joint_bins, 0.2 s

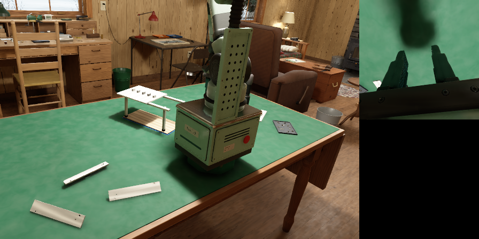R joints 15 30 -26 132 33 24 -3, 278 -244 932, 0 0 -100, 92 40 0, 42. Camera -661 738 1392, 69 -58 -42, -61 -79 8

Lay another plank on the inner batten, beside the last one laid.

161 133 134 122 127 128 99 113
